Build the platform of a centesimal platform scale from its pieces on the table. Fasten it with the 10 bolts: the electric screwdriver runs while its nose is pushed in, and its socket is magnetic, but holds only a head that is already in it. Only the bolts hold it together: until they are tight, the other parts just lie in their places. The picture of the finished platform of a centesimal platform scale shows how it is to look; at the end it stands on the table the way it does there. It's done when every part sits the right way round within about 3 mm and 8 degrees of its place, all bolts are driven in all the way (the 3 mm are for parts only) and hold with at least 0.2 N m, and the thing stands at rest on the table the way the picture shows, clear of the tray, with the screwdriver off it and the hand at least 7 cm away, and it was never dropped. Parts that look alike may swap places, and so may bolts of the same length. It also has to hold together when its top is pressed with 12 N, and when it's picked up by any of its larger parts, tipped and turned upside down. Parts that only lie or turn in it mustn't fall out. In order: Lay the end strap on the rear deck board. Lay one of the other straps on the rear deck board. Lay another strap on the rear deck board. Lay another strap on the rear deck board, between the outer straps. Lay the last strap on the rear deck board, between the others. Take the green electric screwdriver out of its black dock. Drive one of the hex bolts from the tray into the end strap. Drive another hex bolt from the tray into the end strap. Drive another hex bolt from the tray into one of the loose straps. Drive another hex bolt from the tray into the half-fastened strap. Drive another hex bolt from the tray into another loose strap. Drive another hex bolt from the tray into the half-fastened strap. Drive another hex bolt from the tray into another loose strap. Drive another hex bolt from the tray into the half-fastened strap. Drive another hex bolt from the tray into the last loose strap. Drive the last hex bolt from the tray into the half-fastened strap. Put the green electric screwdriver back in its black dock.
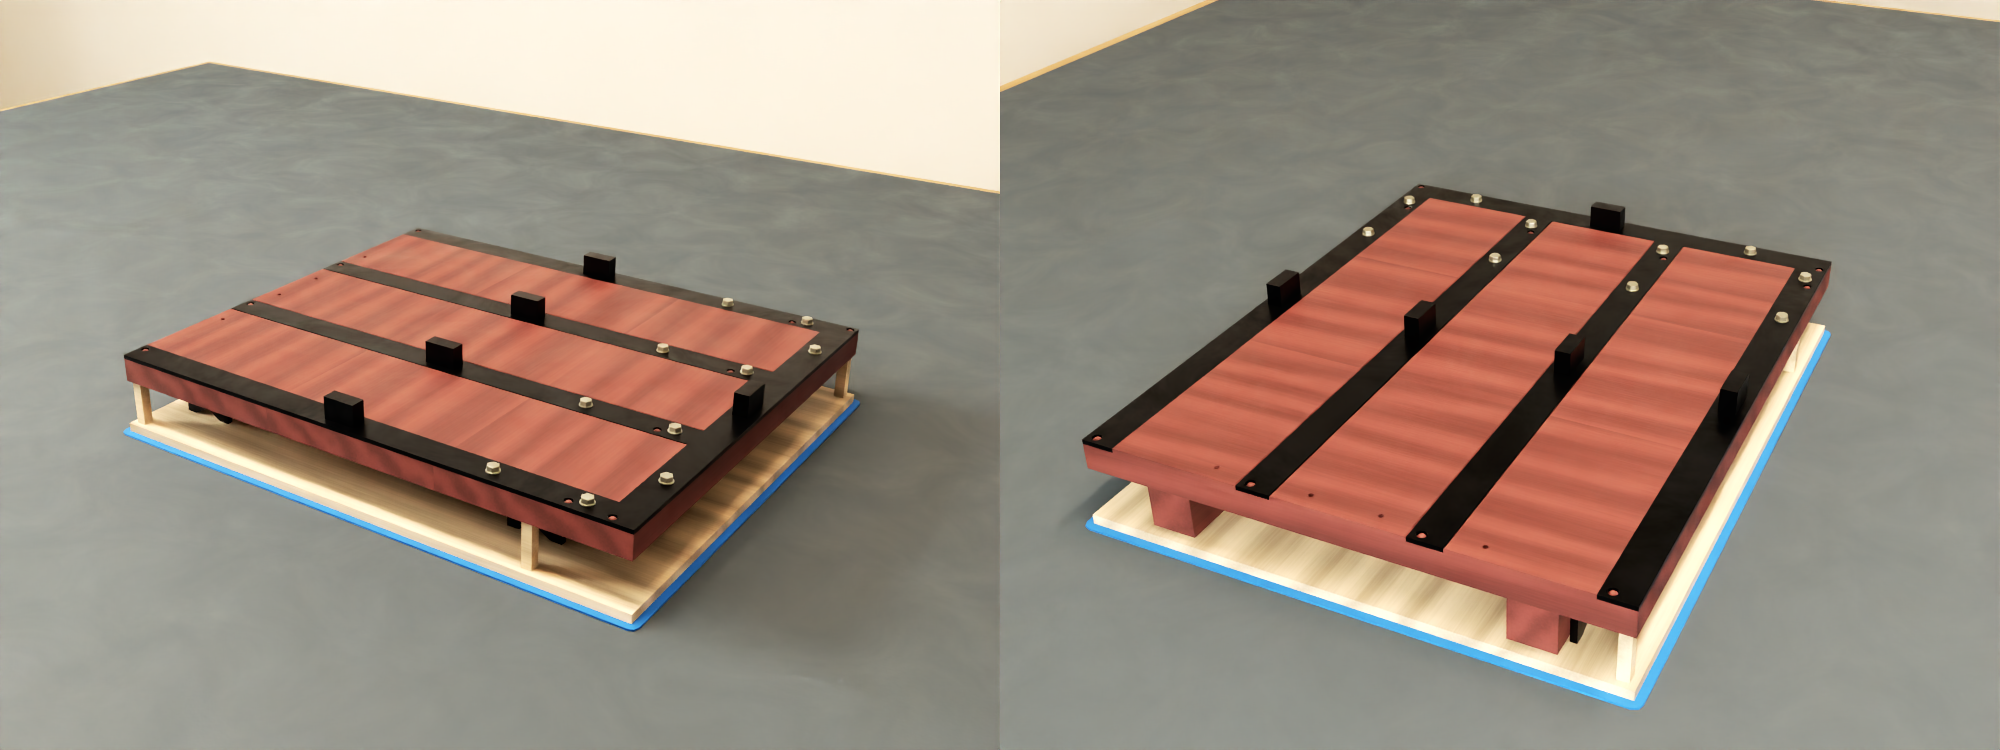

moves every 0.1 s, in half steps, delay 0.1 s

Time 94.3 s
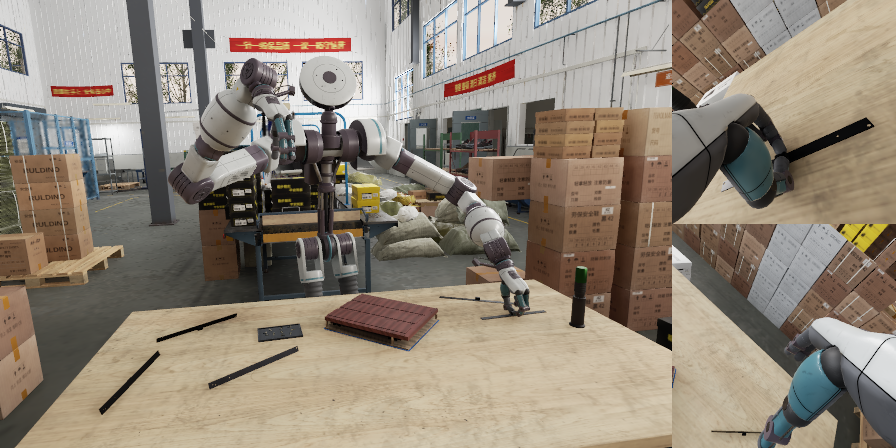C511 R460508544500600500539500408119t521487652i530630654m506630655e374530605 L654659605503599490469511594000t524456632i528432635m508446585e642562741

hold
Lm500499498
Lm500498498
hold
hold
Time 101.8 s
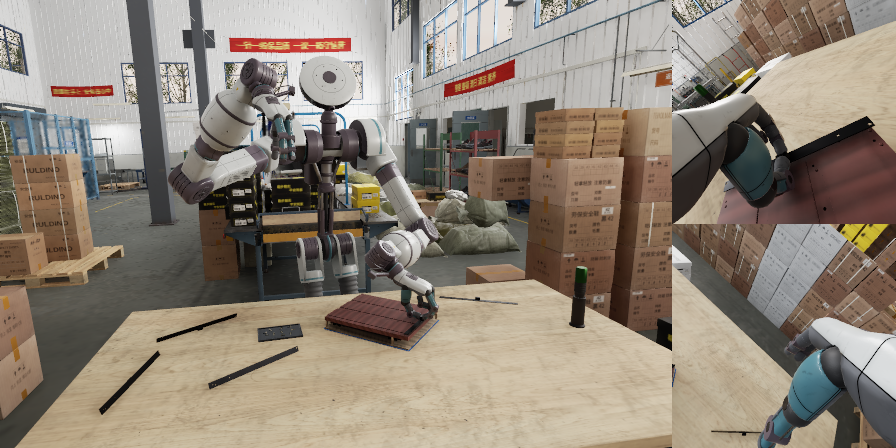C511 R460508544500600500539500408119t521487652i530630654m506630655e374530605 L565646574518598491413520544000t525455633i529433635m508444578e586601693

hold
Lt502492497
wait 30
L498500501
L497502503
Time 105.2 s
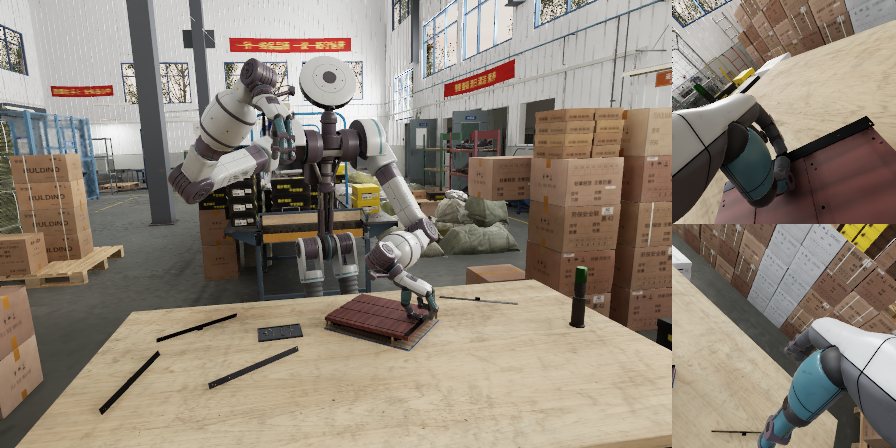C511 R460508544500600500539500408119t521487652i530630654m506630655e374530605 L565647574518598491413520544000t525455633i529433635m508444578e586601693

L495502503
L495502503
L495502503
L495502503
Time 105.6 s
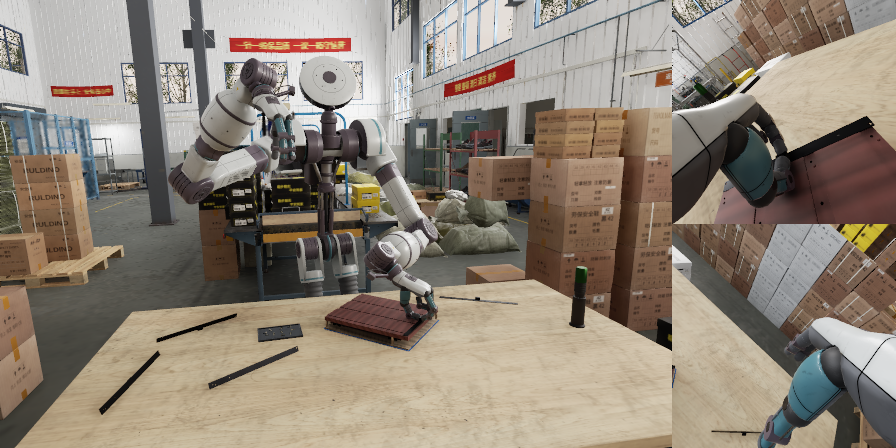C511 R460508544500600500539500408119t521487652i530630654m506630655e374530605 L564647575518598491413520544000t525455633i529432635m508444578e586602694

L495502505
L498502507
L500502508t501494497
L500502508
